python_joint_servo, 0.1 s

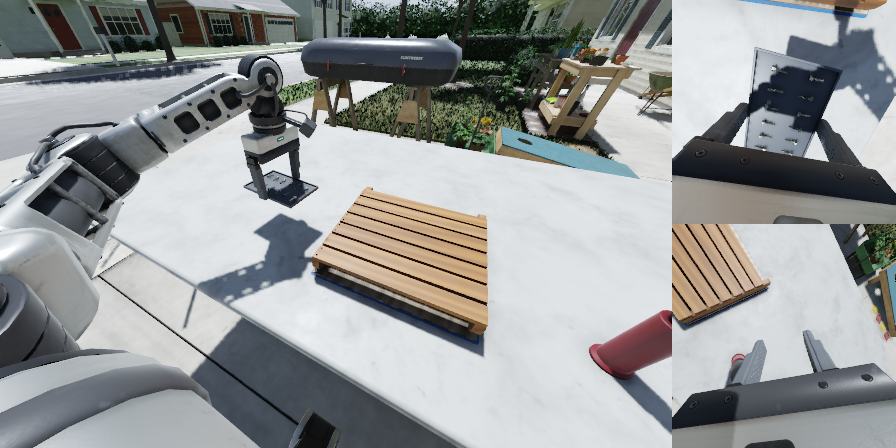R joints 104 60 -65 103 -87 89 -31, 490 -245 301, 56 26 -79, 82 -30 48, 52. L joints 80 61 -62 89 -95 108 -69, 464 371 112, 0 0 -100, -100 10 0, 96. Torso joints 257. Base. Head 28 40. Camera 116 40 380, 67 36 -64, 47 -88 0
right.servo_j([1.816, 1.040, -1.132, 1.799, -1.525, 1.548, -0.535])
right.gripper.move(0.052)
left.servo_j([1.389, 1.065, -1.085, 1.558, -1.667, 1.892, -1.212])
left.gripper.move(0.096)
torso.move(0.257)
base.move(0.000, 0.000, 0.000)
head.move(0.489, 0.700)

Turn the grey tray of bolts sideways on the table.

right.servo_j([1.816, 1.041, -1.130, 1.806, -1.525, 1.548, -0.530])
left.servo_j([1.393, 1.071, -1.081, 1.566, -1.663, 1.897, -1.210])
left.gripper.move(0.086)
base.move(-0.001, 0.000, 0.003)
head.move(0.487, 0.700)
